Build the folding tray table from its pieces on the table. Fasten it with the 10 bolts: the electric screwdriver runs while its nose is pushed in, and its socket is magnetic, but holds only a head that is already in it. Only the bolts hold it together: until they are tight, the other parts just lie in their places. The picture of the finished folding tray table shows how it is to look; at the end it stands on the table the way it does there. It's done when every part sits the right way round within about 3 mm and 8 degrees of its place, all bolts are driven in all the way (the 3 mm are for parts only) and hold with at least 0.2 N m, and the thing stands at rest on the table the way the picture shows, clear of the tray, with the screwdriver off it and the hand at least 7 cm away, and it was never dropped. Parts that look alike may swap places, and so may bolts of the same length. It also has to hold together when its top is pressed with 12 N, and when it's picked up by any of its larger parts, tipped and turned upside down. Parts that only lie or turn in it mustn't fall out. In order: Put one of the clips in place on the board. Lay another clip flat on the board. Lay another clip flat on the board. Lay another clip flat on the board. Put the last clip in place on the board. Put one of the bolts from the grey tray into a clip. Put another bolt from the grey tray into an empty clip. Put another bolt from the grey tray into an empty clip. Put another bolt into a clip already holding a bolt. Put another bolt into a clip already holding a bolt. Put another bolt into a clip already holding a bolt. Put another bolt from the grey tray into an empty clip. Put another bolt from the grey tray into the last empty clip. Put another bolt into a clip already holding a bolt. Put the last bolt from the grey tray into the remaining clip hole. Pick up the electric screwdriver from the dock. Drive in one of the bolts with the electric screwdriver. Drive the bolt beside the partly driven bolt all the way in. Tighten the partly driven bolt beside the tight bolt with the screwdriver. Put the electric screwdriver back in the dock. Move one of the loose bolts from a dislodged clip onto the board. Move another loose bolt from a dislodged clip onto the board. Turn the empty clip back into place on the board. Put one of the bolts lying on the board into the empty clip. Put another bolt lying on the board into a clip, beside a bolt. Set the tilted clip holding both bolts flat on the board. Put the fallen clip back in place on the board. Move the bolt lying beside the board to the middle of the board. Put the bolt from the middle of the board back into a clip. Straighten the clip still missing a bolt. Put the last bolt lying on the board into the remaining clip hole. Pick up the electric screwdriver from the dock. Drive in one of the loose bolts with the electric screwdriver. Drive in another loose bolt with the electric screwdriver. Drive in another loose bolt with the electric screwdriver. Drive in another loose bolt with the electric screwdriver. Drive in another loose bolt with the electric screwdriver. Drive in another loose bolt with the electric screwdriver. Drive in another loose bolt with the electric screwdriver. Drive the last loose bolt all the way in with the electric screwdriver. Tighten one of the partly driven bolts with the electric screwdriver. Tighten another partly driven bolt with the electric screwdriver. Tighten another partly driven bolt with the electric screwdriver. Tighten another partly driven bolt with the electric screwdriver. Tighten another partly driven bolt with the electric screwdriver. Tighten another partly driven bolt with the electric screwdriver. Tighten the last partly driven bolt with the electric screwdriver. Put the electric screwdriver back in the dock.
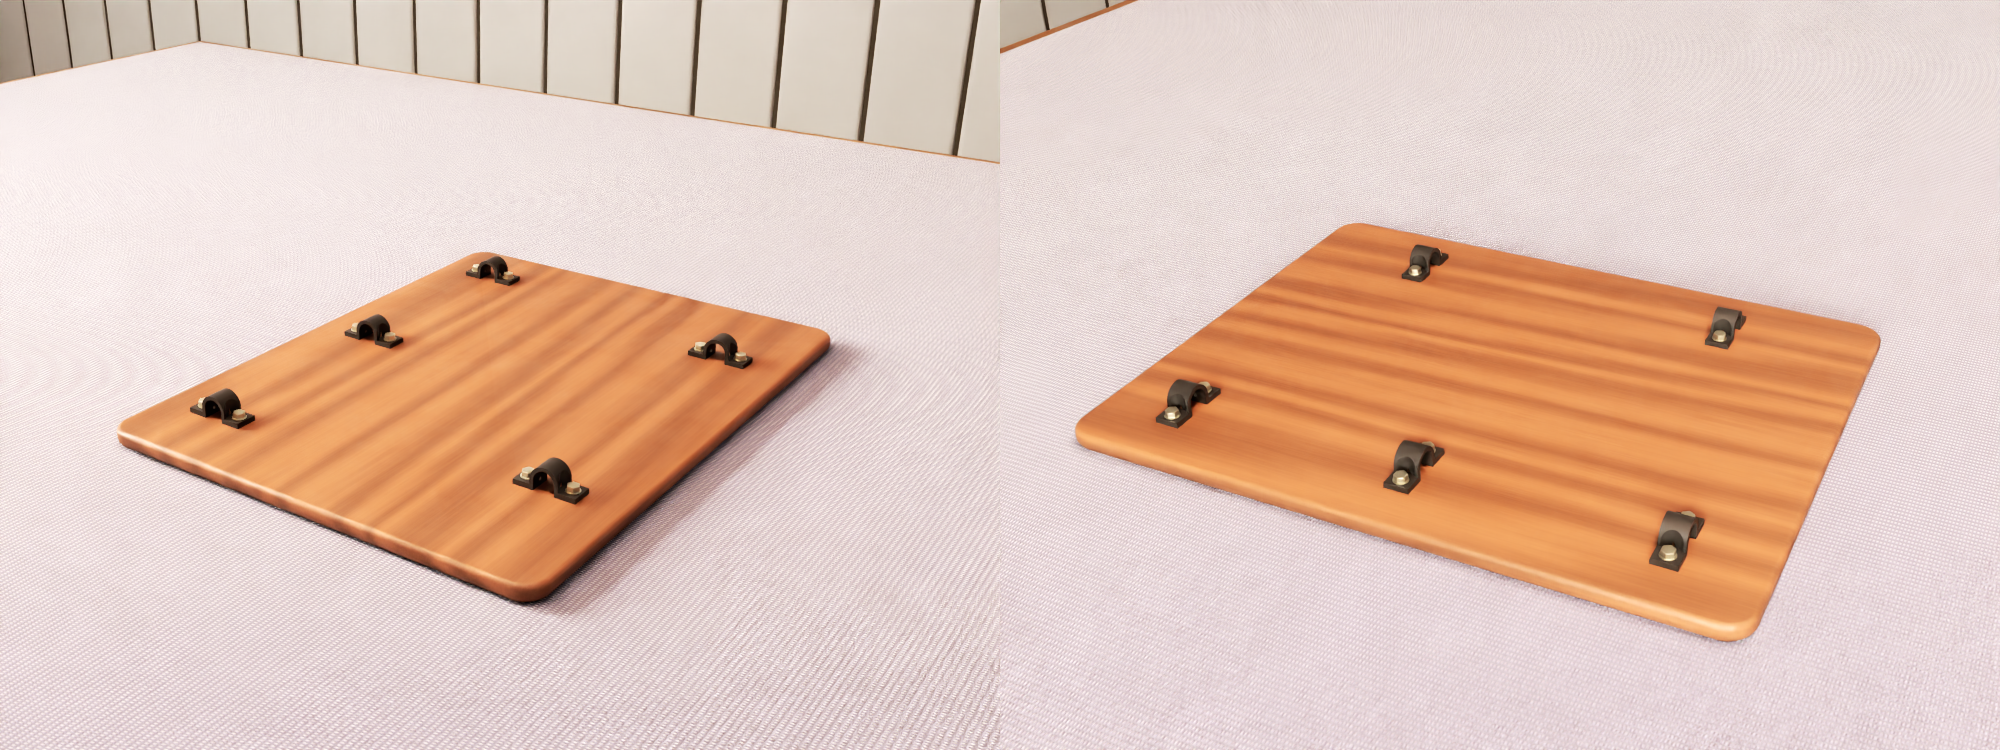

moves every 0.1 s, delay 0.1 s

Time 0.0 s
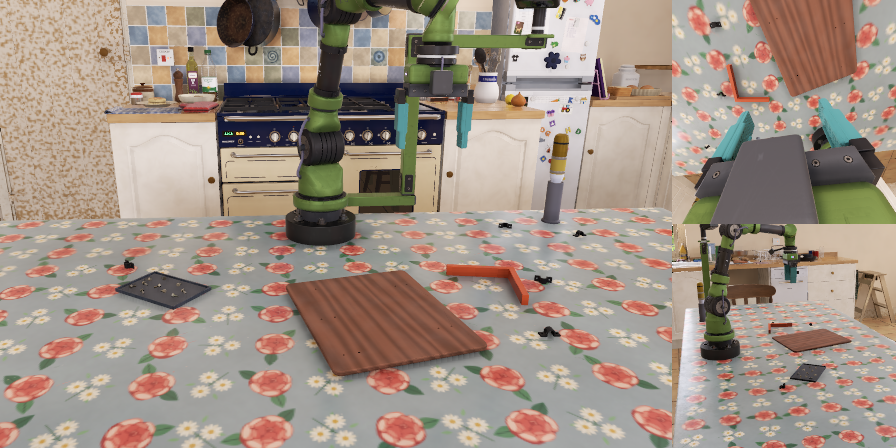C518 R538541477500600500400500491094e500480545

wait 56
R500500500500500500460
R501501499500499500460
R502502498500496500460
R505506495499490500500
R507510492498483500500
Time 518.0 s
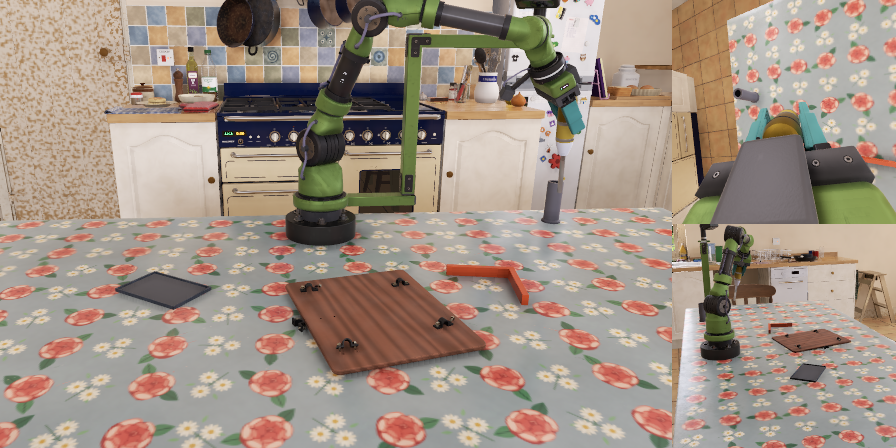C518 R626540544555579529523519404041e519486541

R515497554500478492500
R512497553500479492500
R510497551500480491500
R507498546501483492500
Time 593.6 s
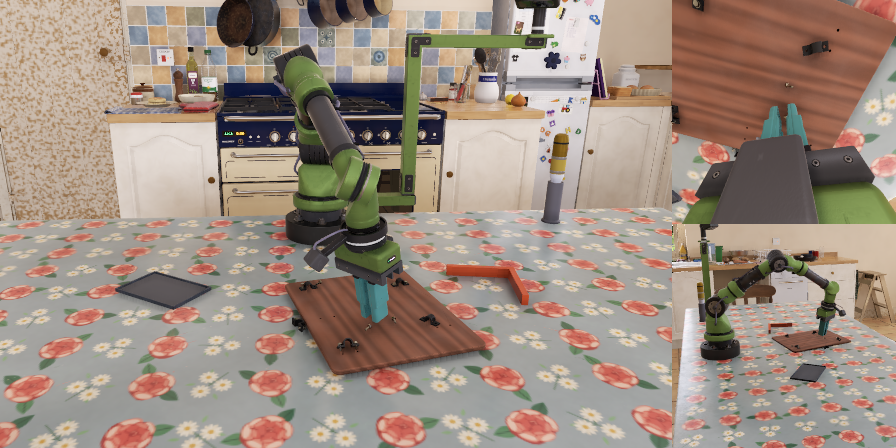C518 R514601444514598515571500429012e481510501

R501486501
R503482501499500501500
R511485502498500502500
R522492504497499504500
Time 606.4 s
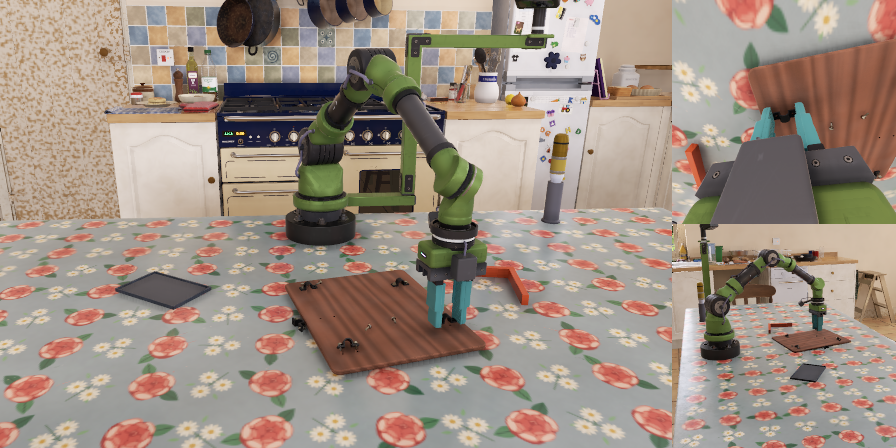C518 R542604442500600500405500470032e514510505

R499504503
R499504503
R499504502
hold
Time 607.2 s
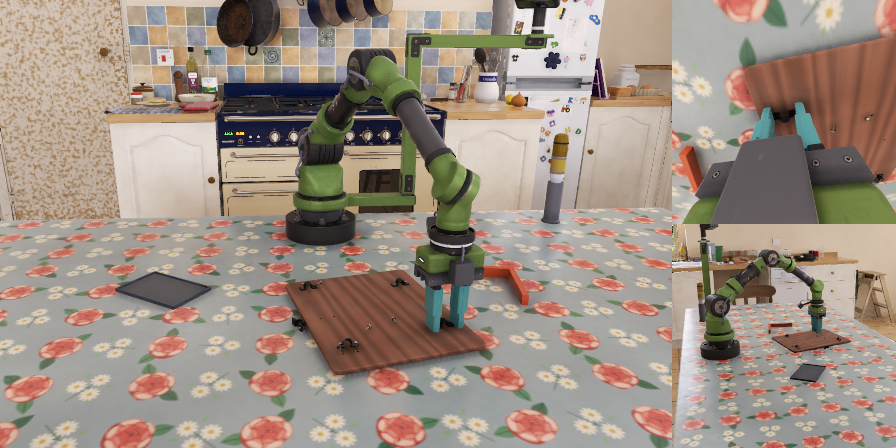C518 R542606443500600500405500470032e514510505

hold
R500502500
R500503500500500500514
R500503500500500500512
R500500500
hold
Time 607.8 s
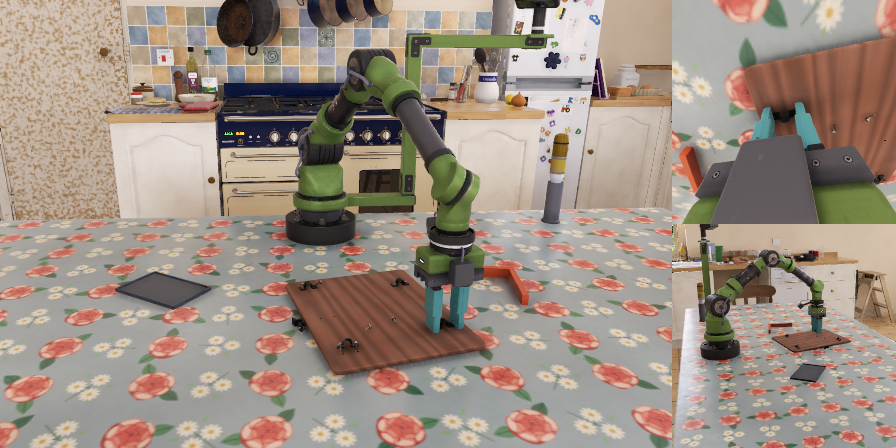C518 R542607443500600500405500470044e514510505

hold
hold
hold
hold
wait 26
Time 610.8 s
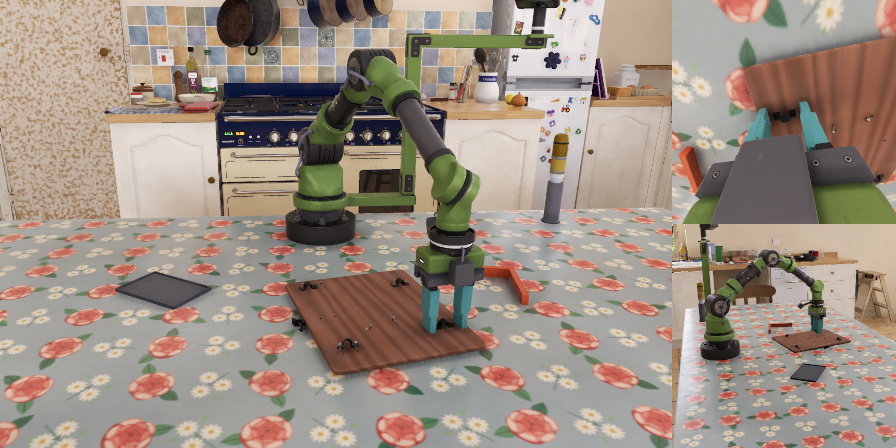C518 R542607443500600500405500470044e514510505

hold
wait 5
R500498500
R500495500
R500492500
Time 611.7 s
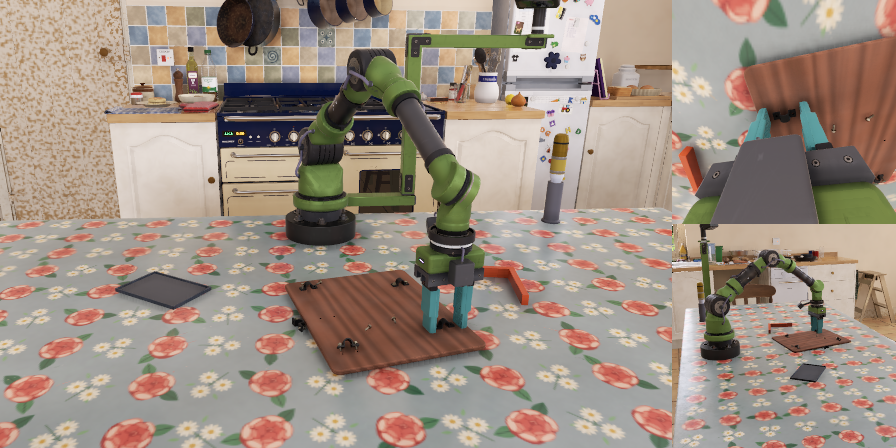C518 R542606443500600500405500470044e514510505

R500490500
R500490500
R500491500
R500495500e493498498
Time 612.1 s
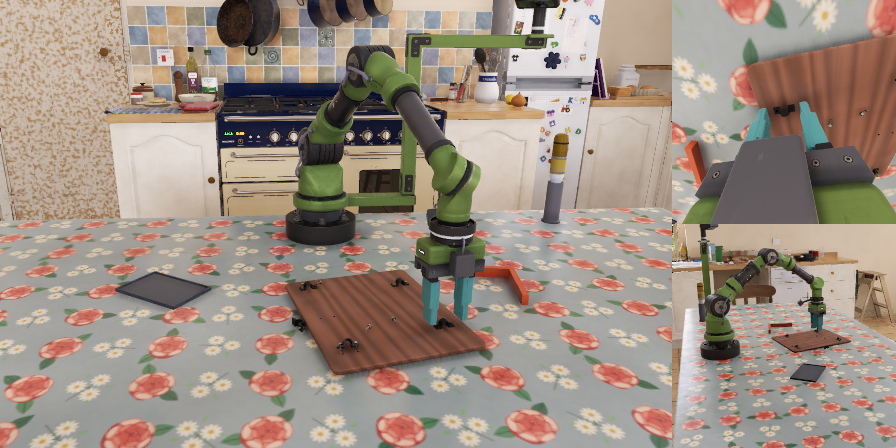C518 R542602443500600500405500470044e514508506

R500498500e485500494
Re482502491
Re482504491
Re482505491
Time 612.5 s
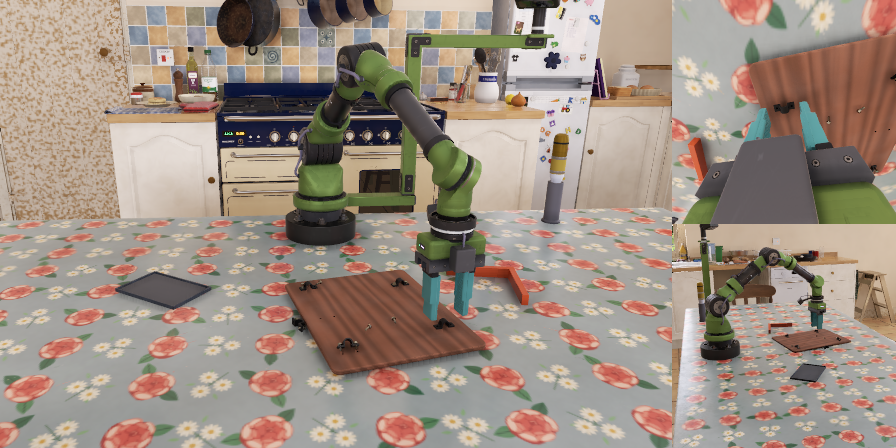C518 R542601443500600500405500470044e509508505

Re482506491
Re482507491
Re482508491
Re482509491
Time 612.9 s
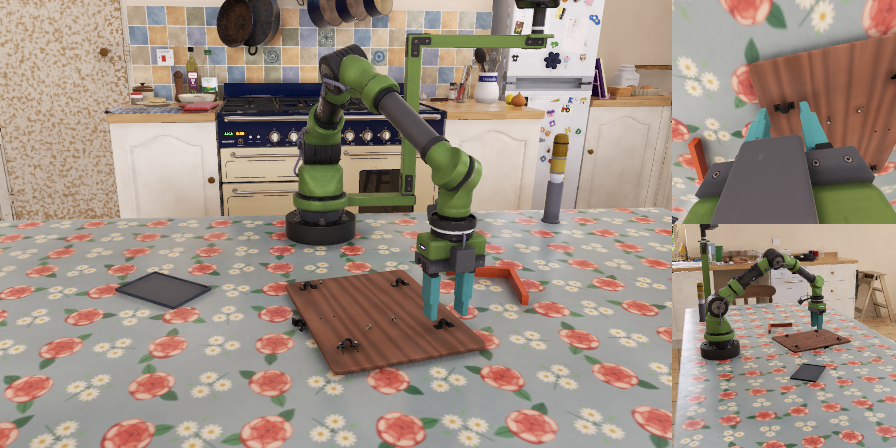C518 R542601443500600500405500470044e501511501

R500500500500500500469e483510492
R500498500
R500496500
R499495501498500500500
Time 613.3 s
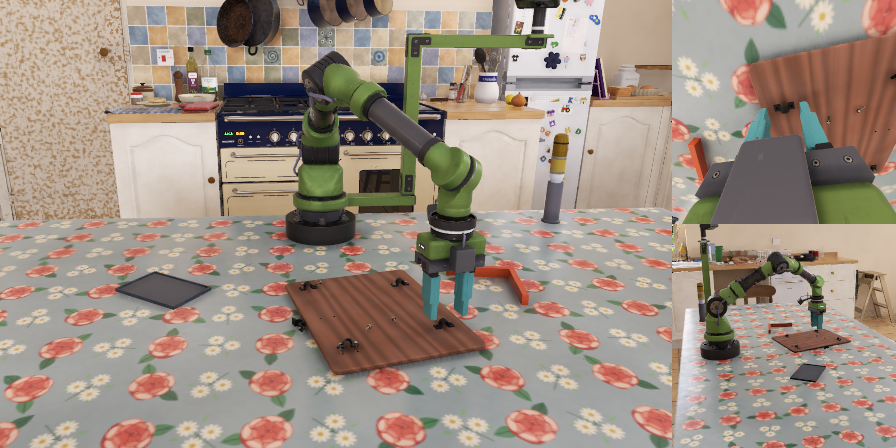C518 R542601443500600500405500470044e495514498

R497495502495500501500
R492496505488500504500
R487498508481501506500e495472521
R483499511475501507500
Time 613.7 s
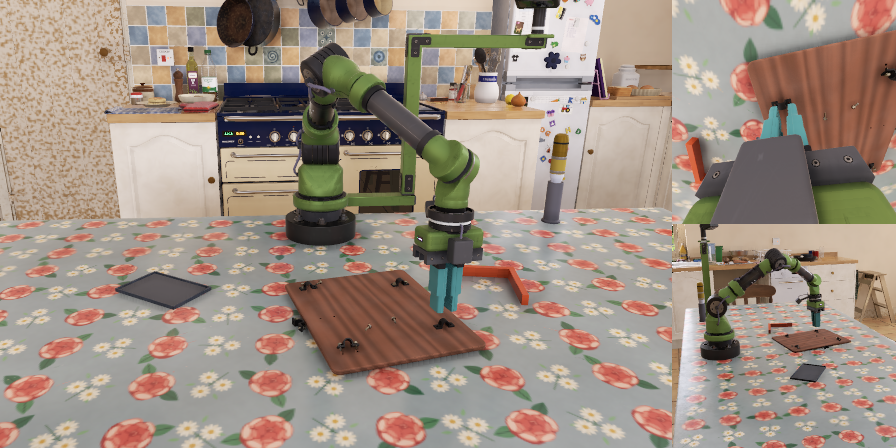C518 R539599445496599487405492470013e493505504

R481498513472501507500
R479496515471501507500e518469536
R476496515473502505500
R475496514474502504500
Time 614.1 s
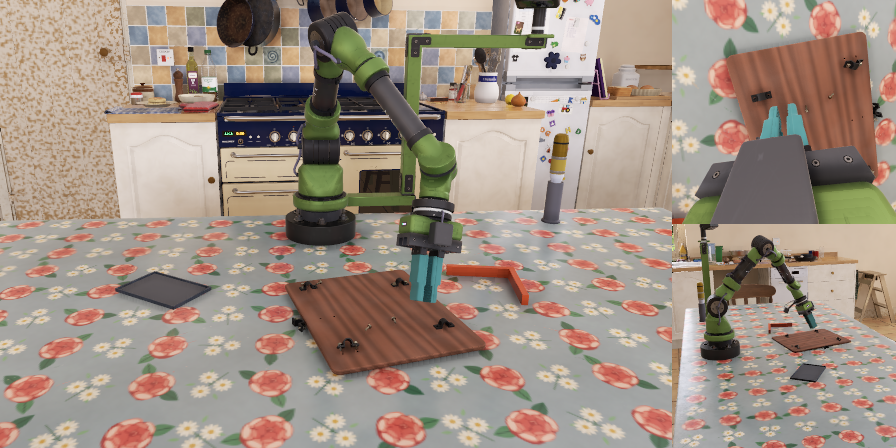C518 R531598451485585449407471479013e500493518

R478497509481502500500e514490518
R486500498498500492500
R491503488513499486500
R495503483518499484500e463502490
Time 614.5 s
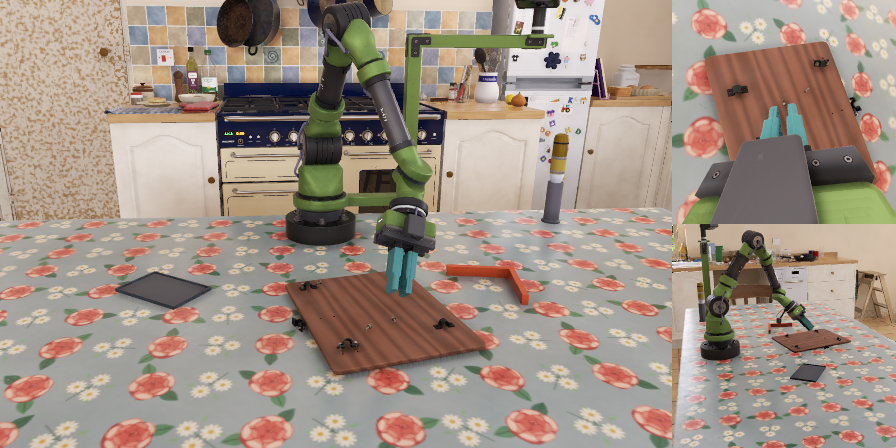C518 R524597453486575435406470485013e502490523

R500502483518498485500
R501502486516498488500
R502504491510498492500
R501506496506498496500
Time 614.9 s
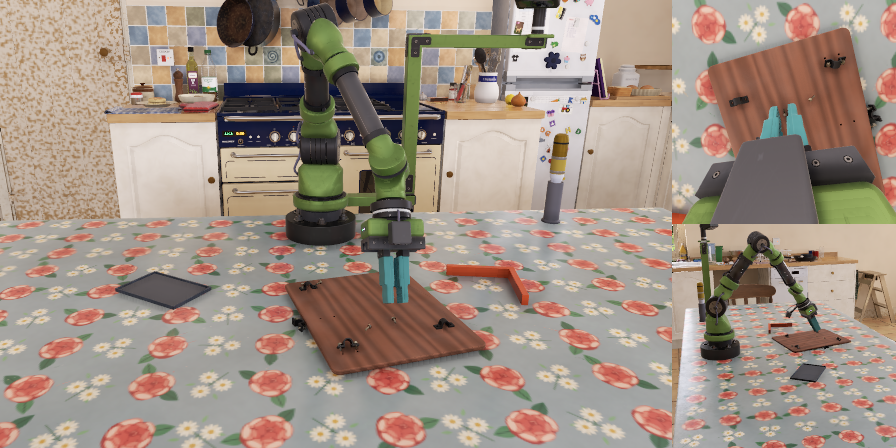C518 R522598446506590457402497479013e484494516

R502507498502499498500
R500507499
R500504501500500500500
hold
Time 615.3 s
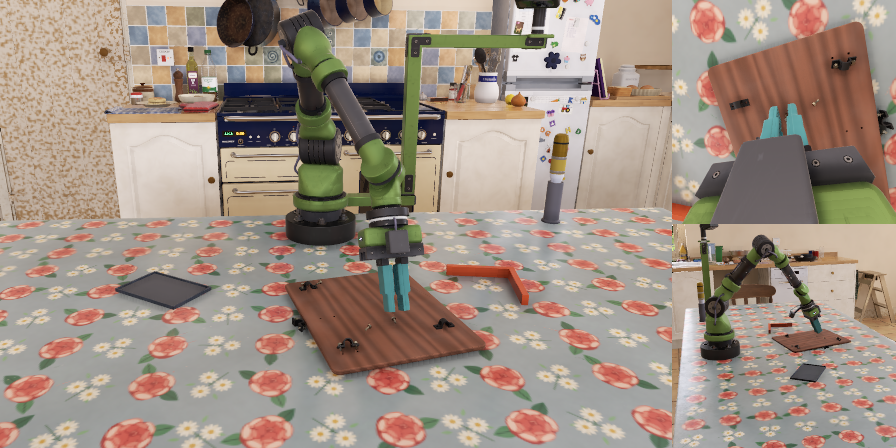C518 R523601445509591460402500478013e483496514

R500500500
hold
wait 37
R500500500499500500500
R500501500495500499500
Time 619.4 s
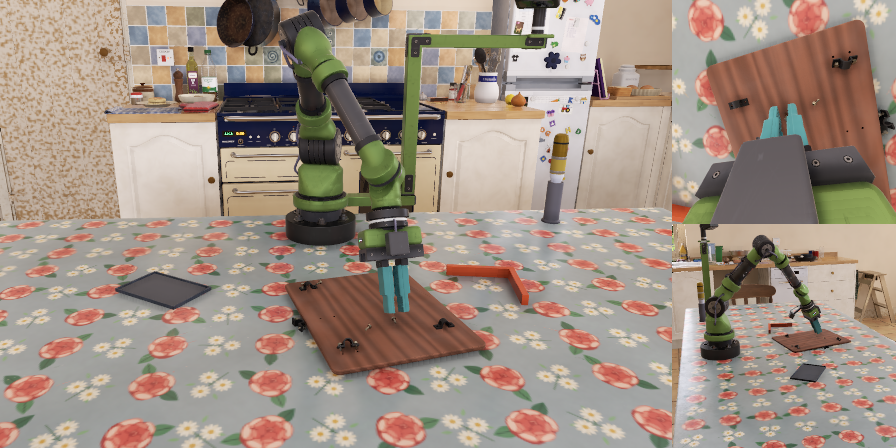C518 R523601446509591460403500478013e483496514

R500501500490500498500
R500501500488497498500
R501500501493499498500
hold
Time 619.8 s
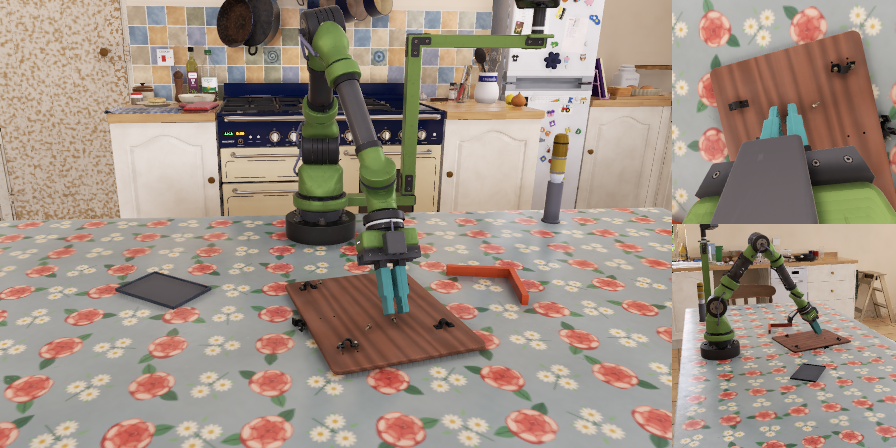C518 R523602446512585448403499476013e494492518

R499500500500502499500
hold
hold
hold
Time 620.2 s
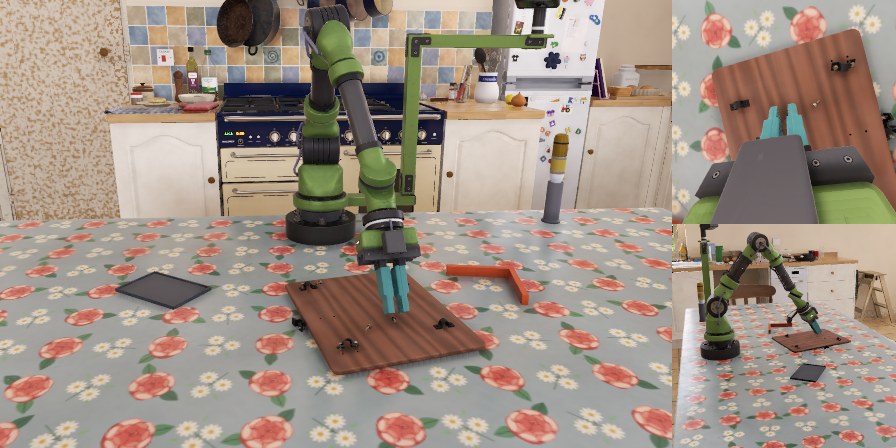C518 R523602446512585448403500477013e494492518

hold
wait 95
R500499501502499499500
R500497501504499497500e483501498
R500495500505499495500
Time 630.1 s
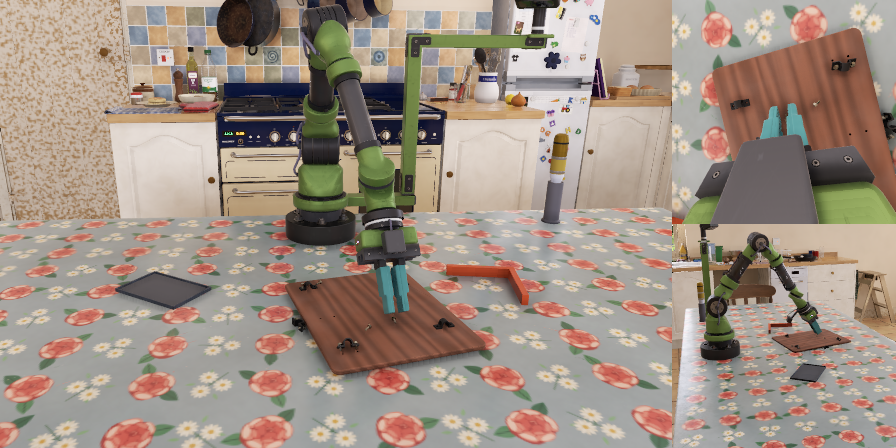C518 R523601446514585450403502477013e493492518

R500495500507499495500
R499494500508499494500
R500494500505499493500
R500496499500499493500
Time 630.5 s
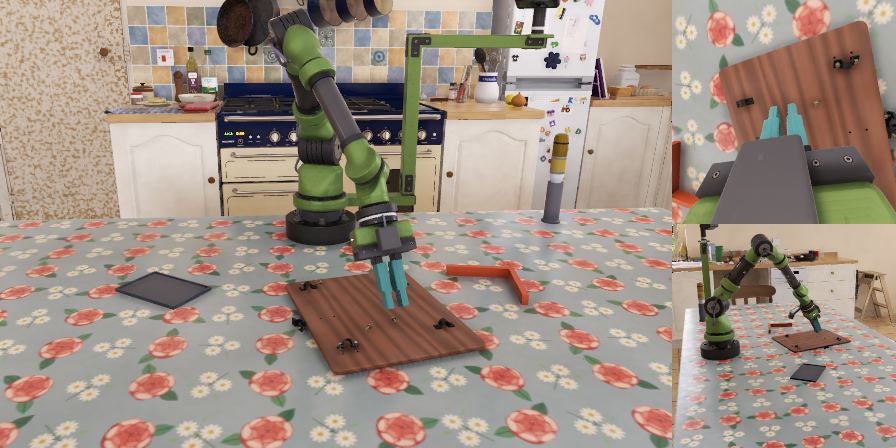C518 R523599446523588459404514477013e475496516

R500499500496500495500
R499500500494501497500
R500501501493501498500
R500501502493501497500
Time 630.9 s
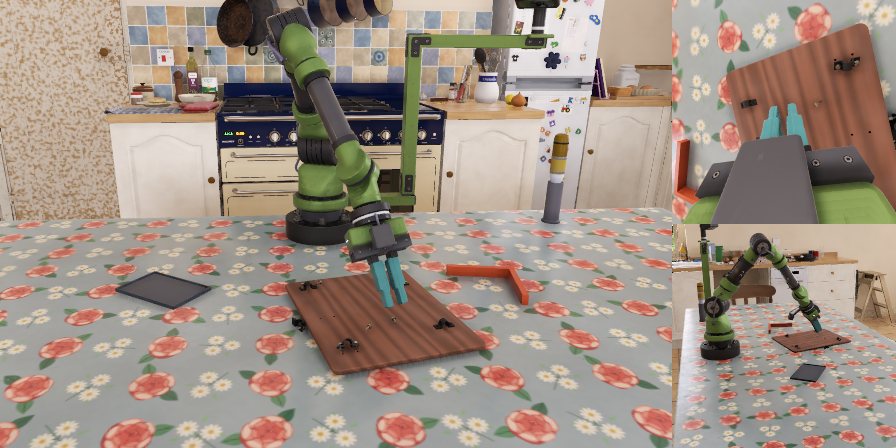C518 R522599446527583452404517476013e481493518

R501499502492501497500e551490513
R501499500490502499500
R500500499488502502500
R499502499488502505500
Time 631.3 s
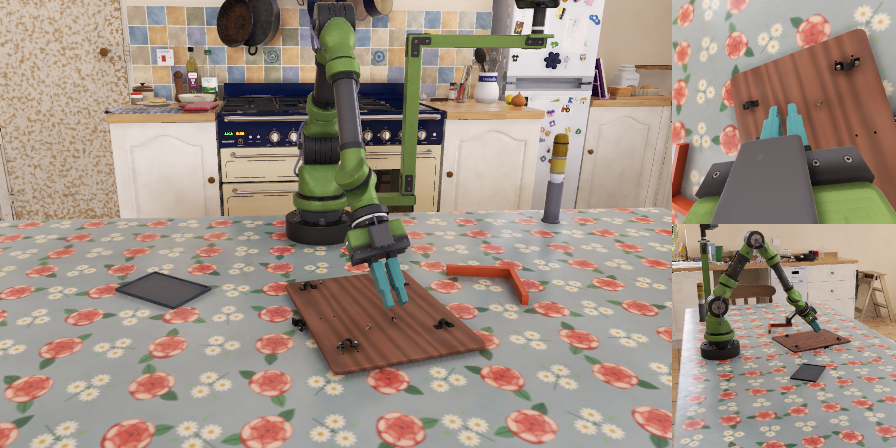C518 R523599446527575440404515475013e502490523

R499504499490501507500
R500505500492501508500
R500505501494501507500
R500503500496500504500
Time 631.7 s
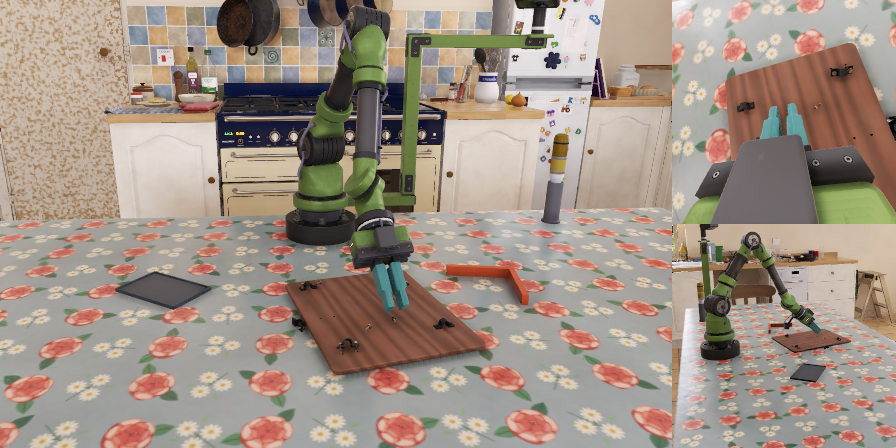C518 R523600446520570432403503475013e513492524

hold
hold
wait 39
R499501500499500500500
R499503500496500500500
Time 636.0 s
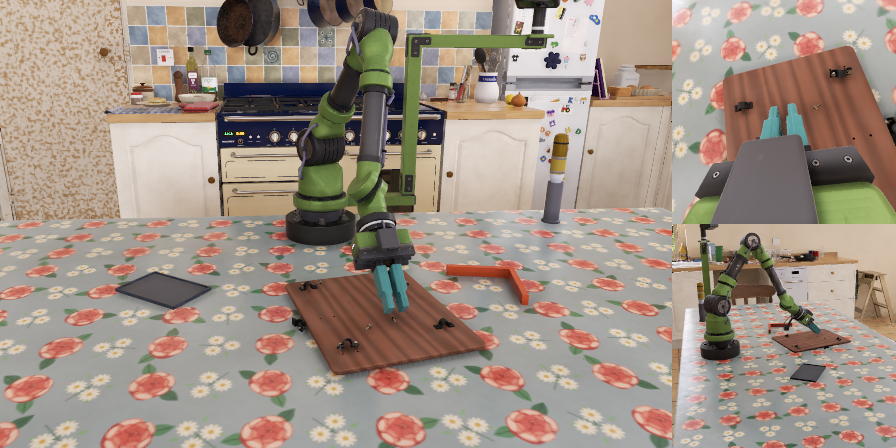C518 R523601446518569430403500475013e517493524

R500504501494500499500
R500504501494500498500
R500504500494500498500
R499504500495500499500
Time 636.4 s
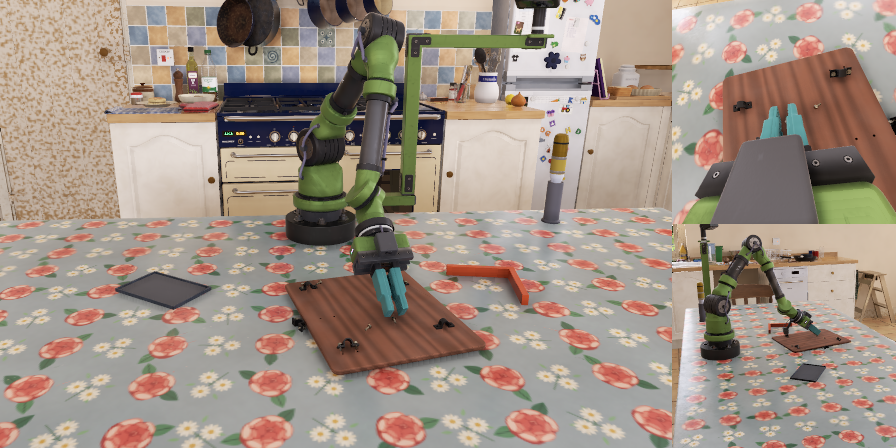C518 R523603446520562424403500475013e520497522

R499504500
R500503500
R500502500
R500502500
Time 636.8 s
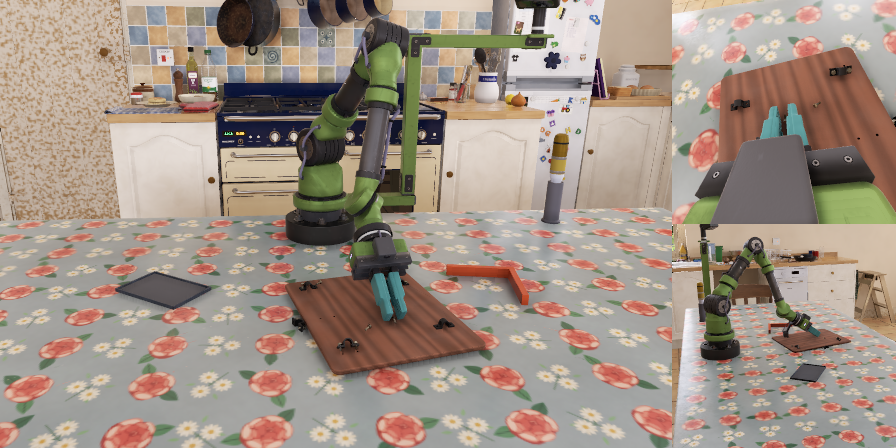C518 R523604446520560423403500475013e521498521

R500502500
R500504500
hold
R500500500500500500500
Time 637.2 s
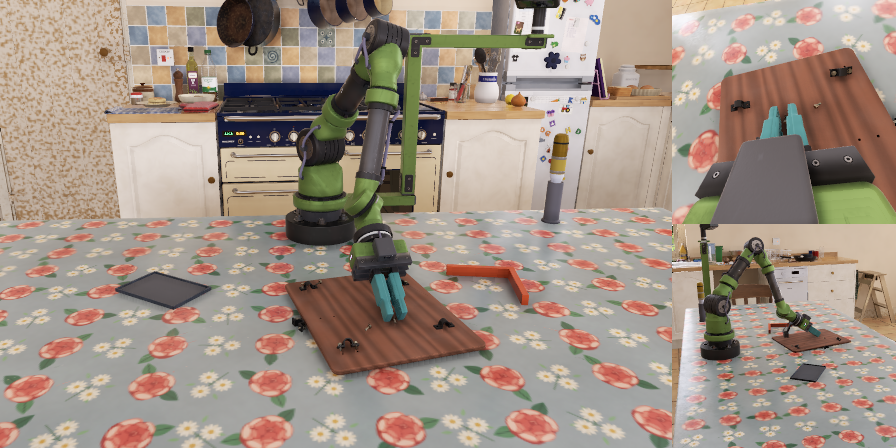C518 R523604446520560422403500475013e521498521

R500500501
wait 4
R500500500500500500487
hold
hold
hold
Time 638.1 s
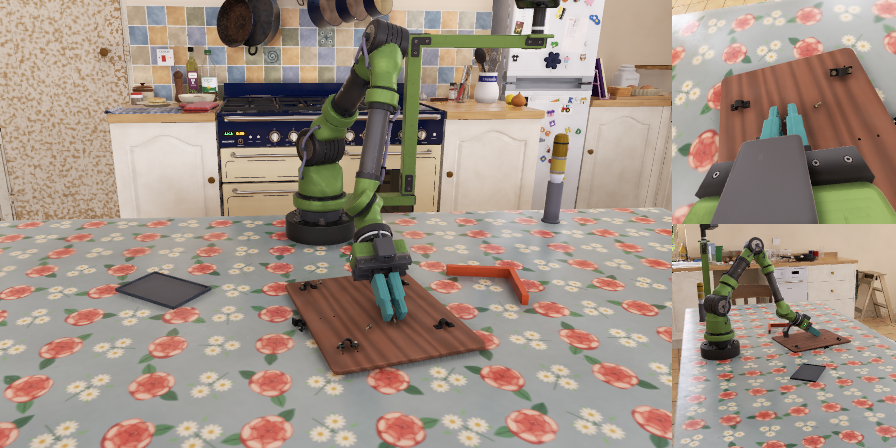C518 R523604446520560422403500475007e521498521

hold
hold
hold
hold
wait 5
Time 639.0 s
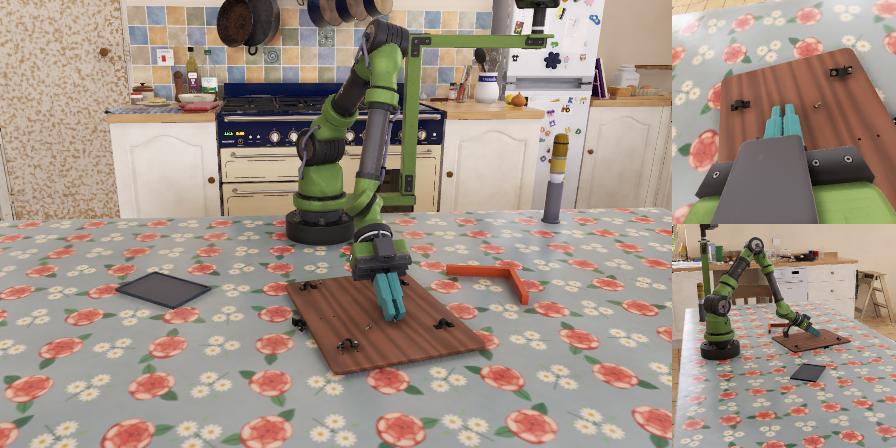C518 R523604446520560422403500475006e521498521

hold
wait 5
R500498500
R500496500
R499493500
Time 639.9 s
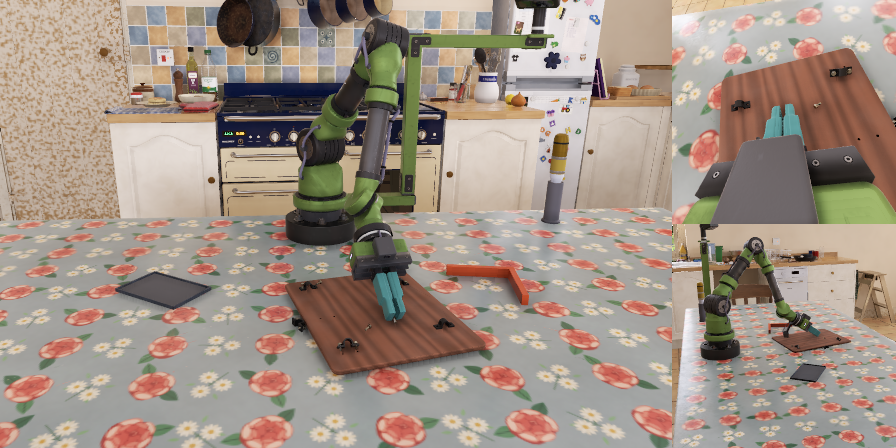C518 R523603446520560422403500475006e521498521

R499490499
R500490499
R500492500
R500492500
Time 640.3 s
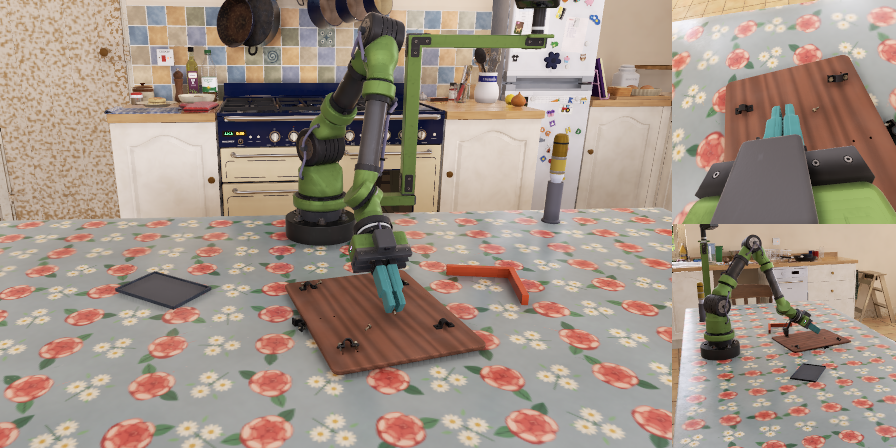C518 R523599446520560422403500475006e519495524

R499492500
R500489500501500501500
R501487500501498503500
R505490499503495508500
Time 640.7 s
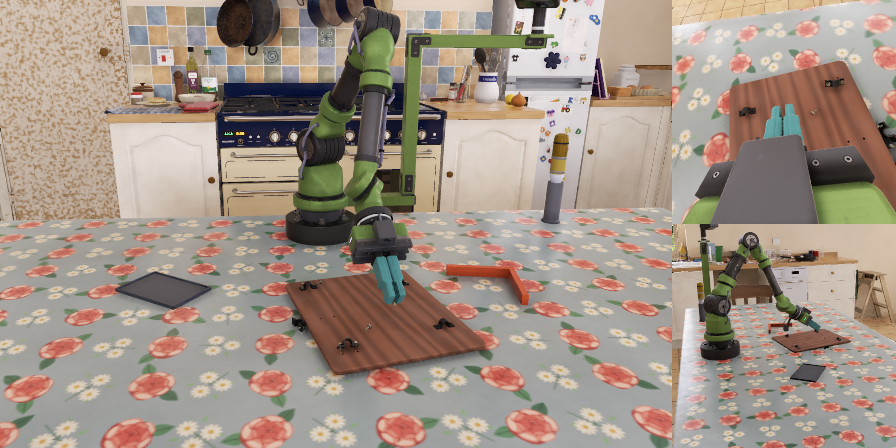C518 R522595446520561423403498474006e517492528

R509497498505491514500
R515502498509485521500
R519504500512479527500
R520503500513476529500
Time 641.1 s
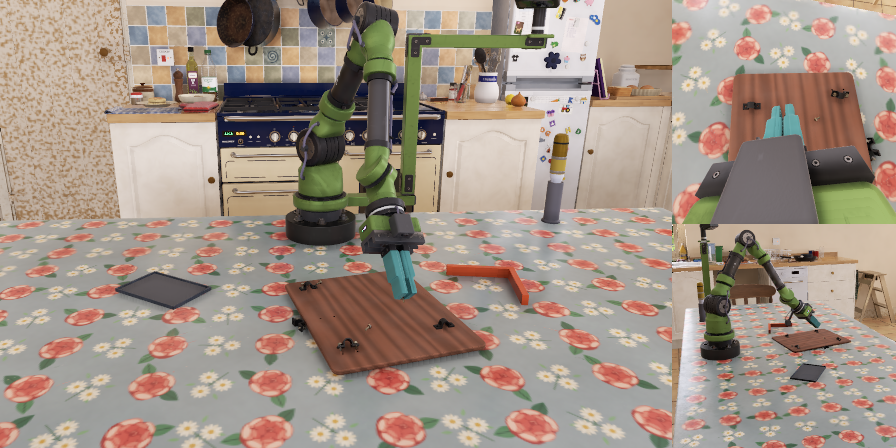C518 R528595446515575435415476453006e516490530

R518502499513475529500
R518501498514473528500e477506476
R520502499516471528500
R522503502518468526500
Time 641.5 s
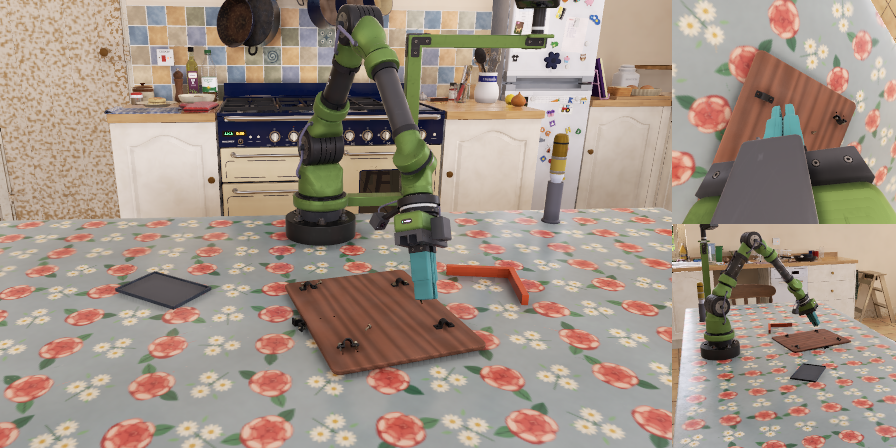C518 R535595445504589454448462423006e509491524

R522503503519467525500
R520502504520468523500
R519501504520469521500
R515501503517474516500
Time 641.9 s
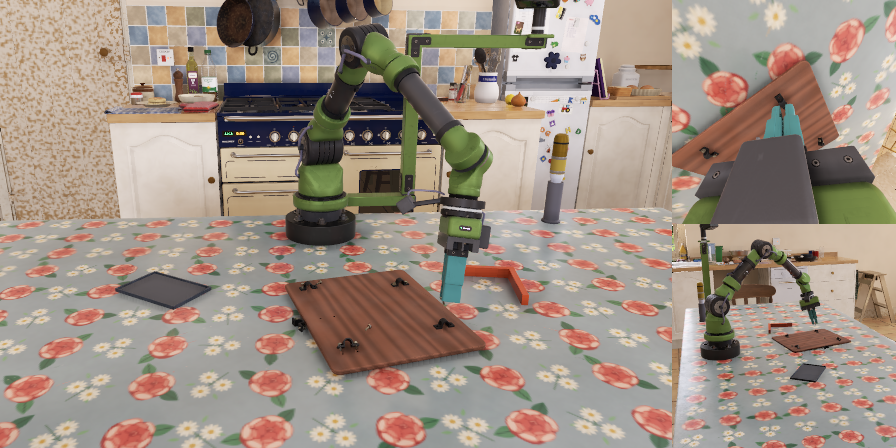C518 R545596446484597481508483402006e513503511

R512501503514480512500
R508505502509487508500
R504511501505493504500
R501513500
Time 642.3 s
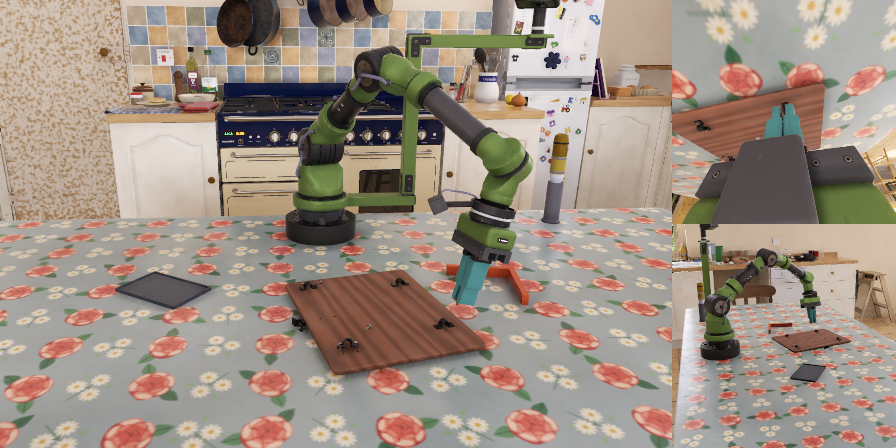C518 R549598446475596492530500404006e519511506

R500510499
R500506500
hold
R500501500
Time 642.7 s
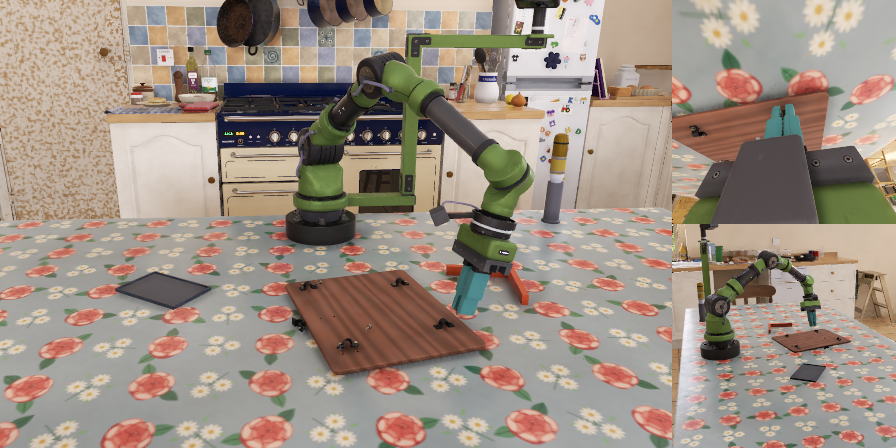C518 R549602446475597492530500405006e519513506

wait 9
R499501499
R497502499
R495503498
R496503498
